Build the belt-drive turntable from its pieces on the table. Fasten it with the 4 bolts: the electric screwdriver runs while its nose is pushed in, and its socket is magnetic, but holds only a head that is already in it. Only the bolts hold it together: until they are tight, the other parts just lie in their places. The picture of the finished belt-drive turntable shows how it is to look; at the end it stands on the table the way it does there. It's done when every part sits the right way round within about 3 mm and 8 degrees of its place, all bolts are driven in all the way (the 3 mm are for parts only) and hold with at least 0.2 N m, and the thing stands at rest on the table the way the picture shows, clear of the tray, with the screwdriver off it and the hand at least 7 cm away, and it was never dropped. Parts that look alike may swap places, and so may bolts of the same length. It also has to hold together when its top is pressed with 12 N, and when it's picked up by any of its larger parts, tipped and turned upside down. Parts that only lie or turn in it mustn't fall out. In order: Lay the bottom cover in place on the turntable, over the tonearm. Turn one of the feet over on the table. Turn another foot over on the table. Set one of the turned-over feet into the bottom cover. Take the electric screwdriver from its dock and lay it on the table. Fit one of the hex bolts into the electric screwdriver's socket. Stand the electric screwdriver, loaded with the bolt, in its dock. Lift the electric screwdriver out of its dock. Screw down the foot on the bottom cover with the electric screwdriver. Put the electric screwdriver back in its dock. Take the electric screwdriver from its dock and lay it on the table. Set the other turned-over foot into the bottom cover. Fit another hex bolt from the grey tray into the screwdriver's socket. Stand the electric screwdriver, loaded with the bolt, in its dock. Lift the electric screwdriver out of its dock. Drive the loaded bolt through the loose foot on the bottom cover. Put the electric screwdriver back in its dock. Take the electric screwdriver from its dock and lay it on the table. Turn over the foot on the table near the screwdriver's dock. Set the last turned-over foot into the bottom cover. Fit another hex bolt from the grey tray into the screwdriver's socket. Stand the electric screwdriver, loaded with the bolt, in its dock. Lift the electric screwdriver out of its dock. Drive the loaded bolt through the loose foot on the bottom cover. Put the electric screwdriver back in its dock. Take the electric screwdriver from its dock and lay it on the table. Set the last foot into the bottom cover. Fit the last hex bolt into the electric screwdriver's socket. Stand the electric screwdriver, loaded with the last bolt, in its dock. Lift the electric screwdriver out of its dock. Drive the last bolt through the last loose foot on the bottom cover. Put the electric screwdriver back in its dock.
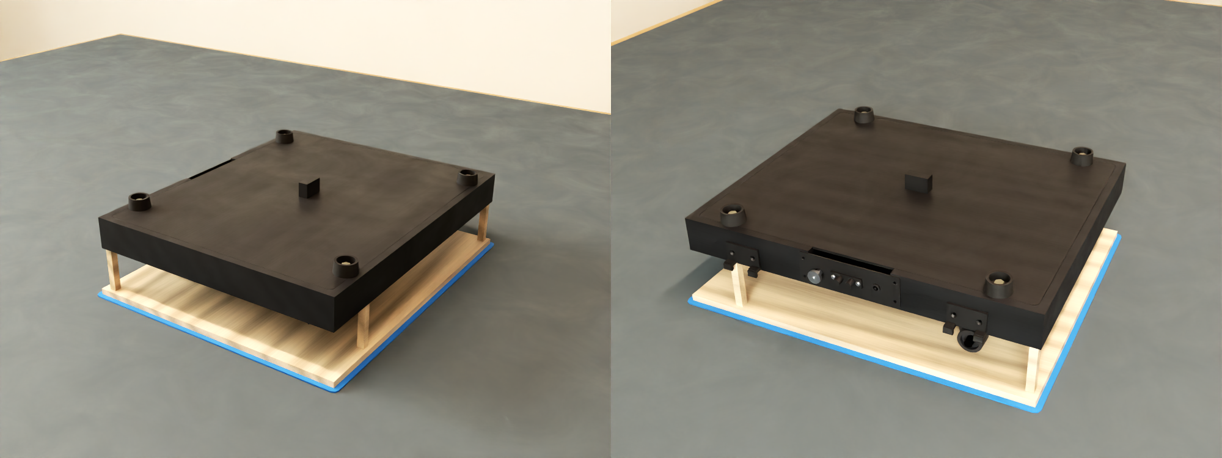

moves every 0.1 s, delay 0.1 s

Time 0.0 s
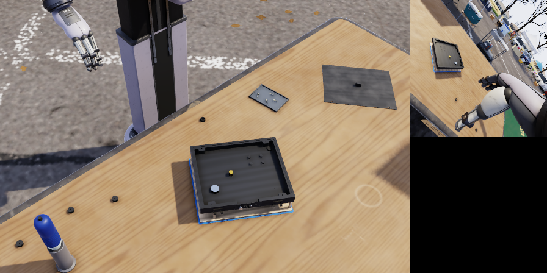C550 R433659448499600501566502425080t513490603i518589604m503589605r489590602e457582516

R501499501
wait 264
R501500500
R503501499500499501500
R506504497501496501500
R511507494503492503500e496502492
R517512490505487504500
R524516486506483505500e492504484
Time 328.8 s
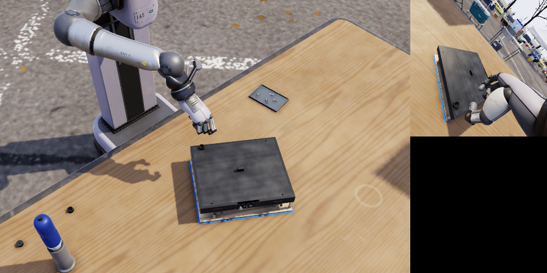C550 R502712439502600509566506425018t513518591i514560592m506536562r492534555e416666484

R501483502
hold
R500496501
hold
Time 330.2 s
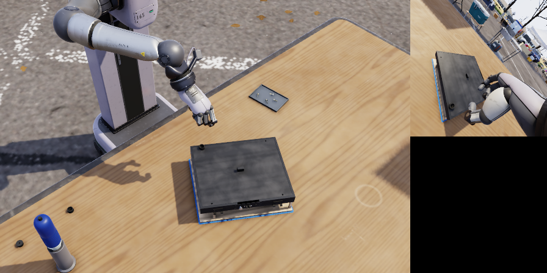C550 R502707439502600509566506425025t514514596i514567599m505536571r492532560e416664485

Rt499479504i504516503m499550528r498555537
Rt498488500m500535511r499550518
Rt498495499i502504499m500519500r499524503
Rt499498500r500510498
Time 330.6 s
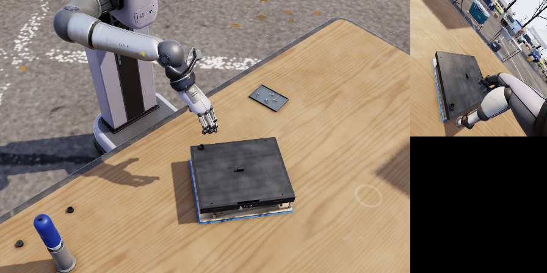C550 R502707439502600509566506425080t513491603i517587605m503584606r490584603e416664485

Rm500505500r500505499
Ri500501500
hold
hold
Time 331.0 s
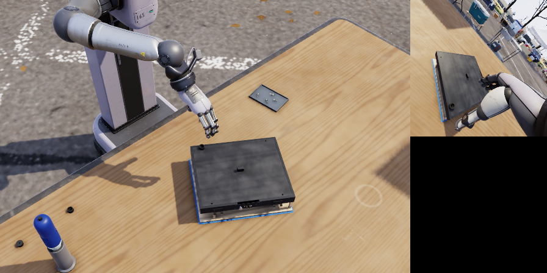C550 R502707439502600509566506425080t513490603i518590604m503590605r490590602e416664485

hold
B500495500
B500484500
B500469500
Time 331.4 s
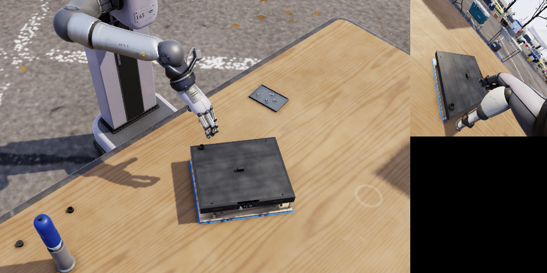C550 R501706438502600509566506425080t513490603i518589604m503590605r490590602e414664483

B500456500
B501446501
B501439501
B501434501
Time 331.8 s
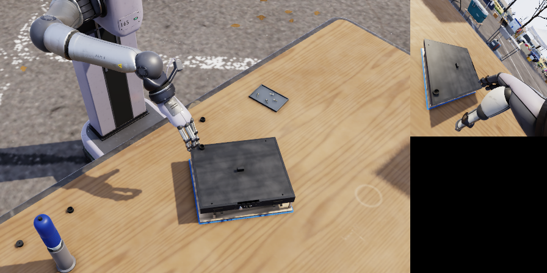C550 R485707424502600509566506425080t513490603i518589604m503590605r490590602e399664469

B500434500
B500436500
B500443500
B501452501
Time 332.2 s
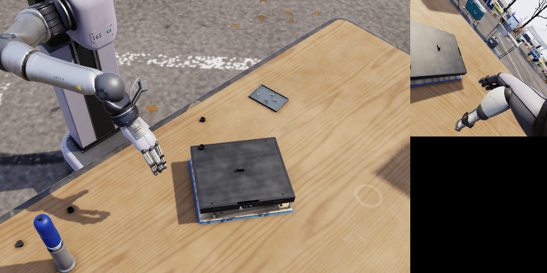C550 R465707406502600509566506425080t513490603i518589604m503590605r490590602e380664452

B501463500
B500476500
hold
R501498503
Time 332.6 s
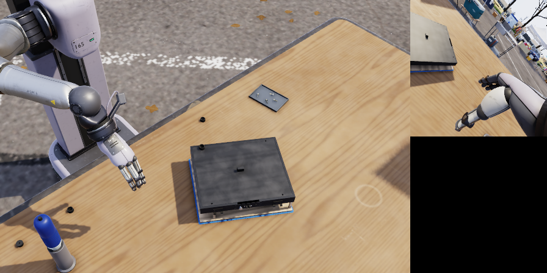C550 R457707399502600510566506425080t513490603i518589604m503590605r490590602e372664444

hold
hold
hold
hold
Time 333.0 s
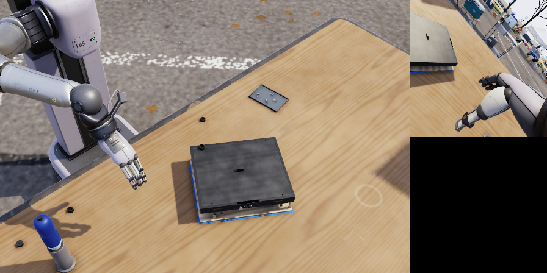C550 R458707400502600509566506425080t513490603i518589604m503590605r490590602e372664445

hold
hold
hold
hold
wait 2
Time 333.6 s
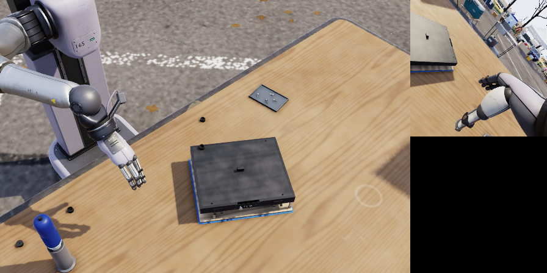C550 R458707400502600509566506425080t513490603i518589604m503590605r490590602e372664445

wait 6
R500499501499500501500t500504501i500495501m500495500r500495500
R499499500497500503500
R498499498494500507500t500505501i500494501m500495500r500495500
R496499495490500512500t500505500i500496500m500495500r500495500
R493499492485500517500t500502500i500499500m500499500
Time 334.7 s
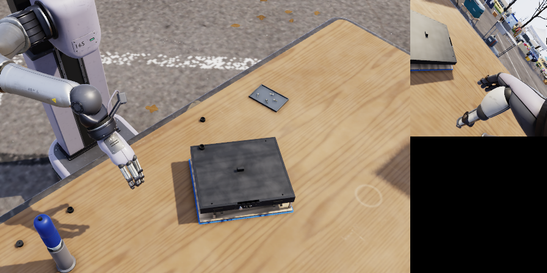C550 R457707399498600506566506425076t513495604i518583605m503585605r490584602e373663445

R491500489480500523500t500513501i500493501m500497500
R488500486476500527500t501527500i500485501m500492500
R487501484474500530500t501533498i500482501m500490500e526488509
R486500483472500531500t500490499i500506499m500501500
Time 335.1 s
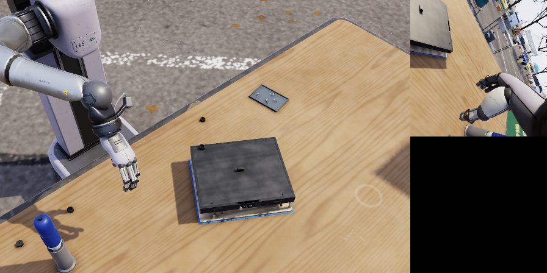C550 R454707395476596486565505424048t513514606i518571607m503578605r490581602e380659448

R485501483472500532500
R485501483472500533500m500505500
R485501483471500533500e530500509
R485503483471500533500
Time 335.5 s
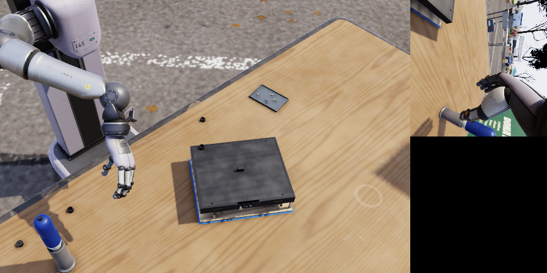C550 R448707388447575461563504422068t513500605i518580606m503580605r490581602e388657451

R484506482472500532500
R484511481473500531500
R484517481476500527500
R486522482480500523500e522524499
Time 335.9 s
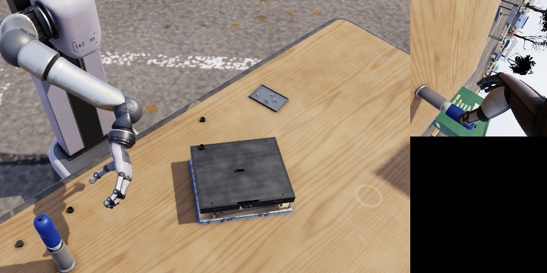C550 R443708382427540444562502421070t513498605i518581605m503580605r490581602e397660453

R488521486485500517500
R490518490490500511500
R494511495
R497506498
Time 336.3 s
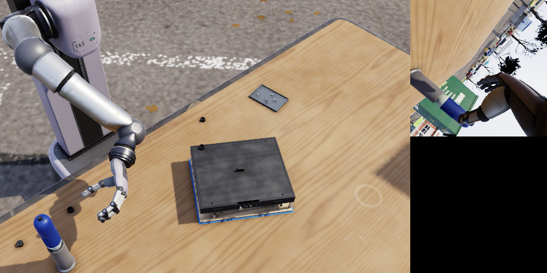C550 R439714377422517439562501421070t513498605i518581605m503580605r490581602e401666452

hold
R499500501500500501500
hold
hold
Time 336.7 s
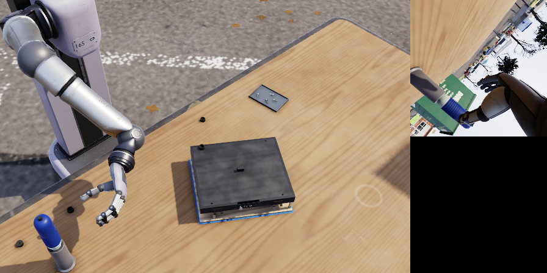C550 R439715376422515439562501421070t513498605i518581605m503580605r490581602e402667452

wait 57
R500499501t500503500i500497500m500497500r500497500
R496500498t500504501i500498501m500499500r500496500
R490501493t500517501i500491501m500495500
R479503486t501532497i500483500m500491499
R470504480t502540491i499477498m500488499
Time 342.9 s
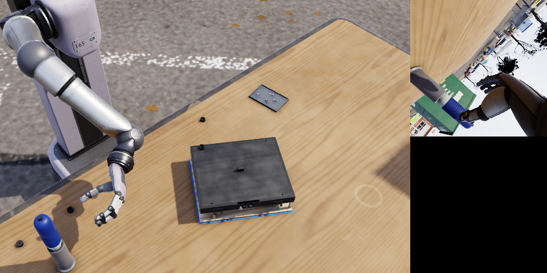C550 R437715375422515439562501421054t513509606i518574606m503577605r490578602e400667451

R464505475t500487499i500506499m500502500e477502489
R461506474
R464504475
R468503478
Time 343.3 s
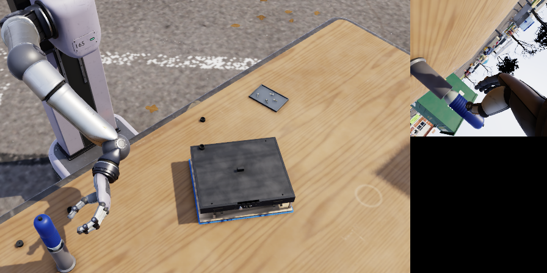C550 R427717368422515439562501421053t513509605i517574606m503576605r490577602e394667448

R475501482
R480501486
R487500492
hold
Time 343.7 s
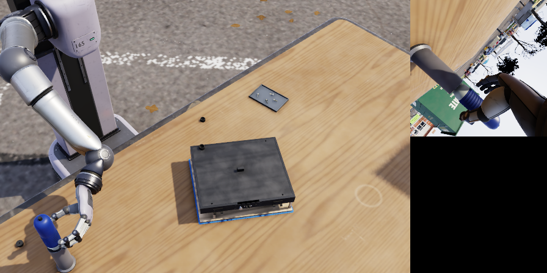C550 R419718362422515439562501421062t513502605i517576605m503577605r490577602e390668446

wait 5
R500499501
hold
hold
Rt500507500i500494500m500493500r500494500
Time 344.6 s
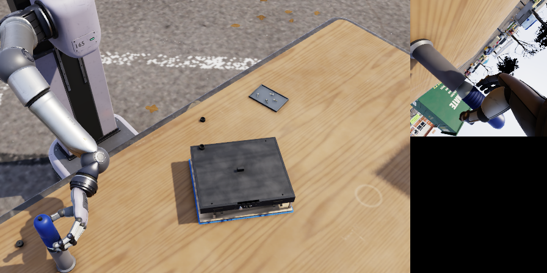C550 R418718361422515439562501421062t513502605i517576605m503577605r490577602e390668446

Rt500512500i500489500m500488500r500488500
Rt500511500i500489500m500488500r500488500
Rt500503500i500499500m500499500r500494500
Rt500509499i500496499m500498499r500497500
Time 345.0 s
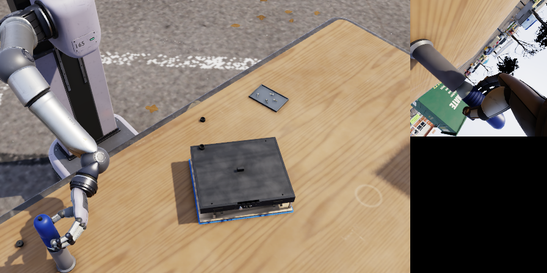C550 R418719361422515439562501421041t513512605i517566606m503566605r490565602e390668446

Rt500515497i500492499m500496499
Rt501517497i500490499m500494499
Rt500497501i500500501m500499501
Rt500501500i500498500r500494500
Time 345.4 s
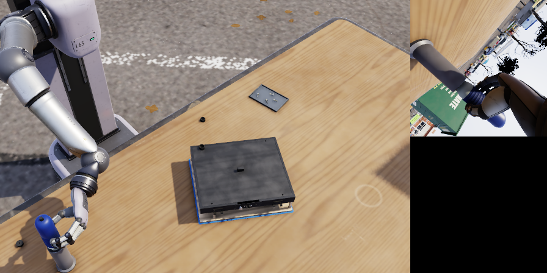C550 R418719361422515439562501421033t513518604i518563605m503564605r490565602e390668446

Rt500509498i500495499m500498499
Rt501517496i500491498m500496499r500497499
Rt501517496r500497499
Rt501518496i500491499m500496500
Rm500496499r500498500
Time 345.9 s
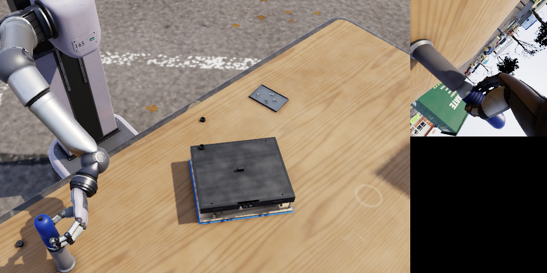C550 R418719361422515439562501421031t513518604i518562606m503563605r489563602e390668446

Rt501517496
Rr500497499
hold
Ri499491498
Rr500498500
hold
Ri500491498
hold
Rr500497499
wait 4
Rr501498500
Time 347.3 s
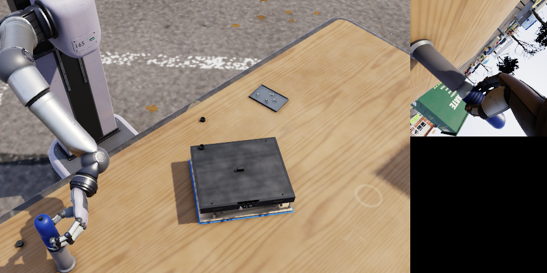C550 R418719361422515439562501421031t513518604i518562605m503563605r490563602e390668446

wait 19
Rr500498500
hold
hold
Rr500497499
hold
hold
Rr500498500
hold
R500497501
R500492501
R500483501
